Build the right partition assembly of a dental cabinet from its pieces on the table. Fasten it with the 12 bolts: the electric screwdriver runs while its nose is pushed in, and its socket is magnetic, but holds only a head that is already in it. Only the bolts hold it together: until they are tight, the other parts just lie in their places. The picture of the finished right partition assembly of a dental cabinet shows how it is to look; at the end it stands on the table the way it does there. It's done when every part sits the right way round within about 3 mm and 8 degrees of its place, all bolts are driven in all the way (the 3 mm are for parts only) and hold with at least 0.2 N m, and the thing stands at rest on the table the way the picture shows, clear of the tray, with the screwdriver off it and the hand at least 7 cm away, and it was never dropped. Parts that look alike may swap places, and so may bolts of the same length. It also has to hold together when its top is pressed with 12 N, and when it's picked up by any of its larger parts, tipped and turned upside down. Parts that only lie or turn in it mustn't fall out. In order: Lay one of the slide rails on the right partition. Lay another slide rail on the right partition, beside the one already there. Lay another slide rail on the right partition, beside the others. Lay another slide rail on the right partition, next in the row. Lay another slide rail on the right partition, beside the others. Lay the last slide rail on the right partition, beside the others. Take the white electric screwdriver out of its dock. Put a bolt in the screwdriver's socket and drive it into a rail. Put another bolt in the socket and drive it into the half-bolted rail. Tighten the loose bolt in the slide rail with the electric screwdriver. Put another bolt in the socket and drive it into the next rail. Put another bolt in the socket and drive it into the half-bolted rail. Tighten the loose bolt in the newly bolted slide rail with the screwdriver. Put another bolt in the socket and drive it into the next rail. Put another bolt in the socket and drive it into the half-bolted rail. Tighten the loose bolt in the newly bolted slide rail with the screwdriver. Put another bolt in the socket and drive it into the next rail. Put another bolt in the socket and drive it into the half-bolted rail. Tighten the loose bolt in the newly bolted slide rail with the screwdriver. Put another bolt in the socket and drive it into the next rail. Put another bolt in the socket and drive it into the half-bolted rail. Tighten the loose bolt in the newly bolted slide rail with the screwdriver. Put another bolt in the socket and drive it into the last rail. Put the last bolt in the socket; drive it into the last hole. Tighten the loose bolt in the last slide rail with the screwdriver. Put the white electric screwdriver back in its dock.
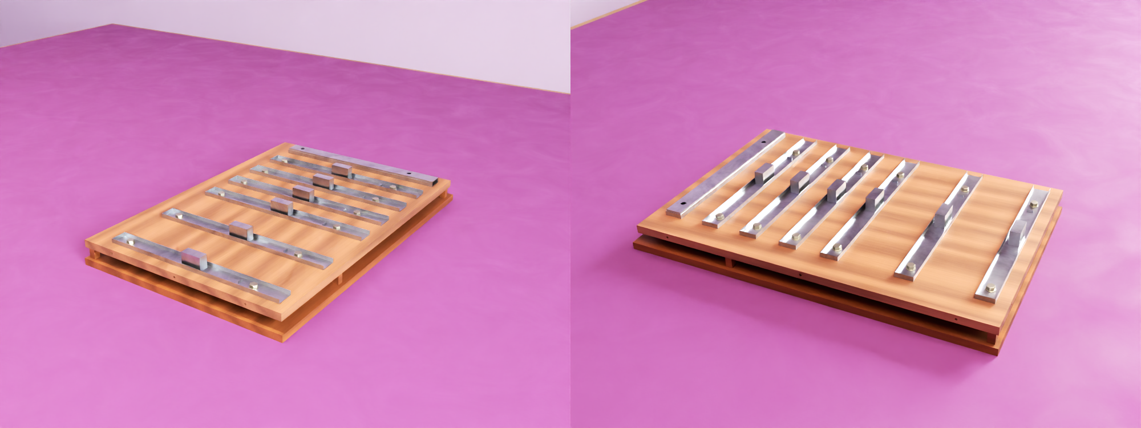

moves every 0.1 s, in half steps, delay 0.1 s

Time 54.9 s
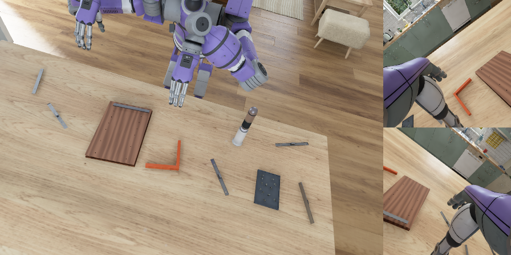C554 R432652453500600500473500404096t515488623i521606624m504606625r487607622e402657515 L512658401500600500527500596096t515512623i521394624m504394625r487393622e580653423

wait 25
L503500499
L511500499500502500500e516496501
L523500499497504501500e539488504
L545498498496508501500e568480512
L564494498495512503500e594474522
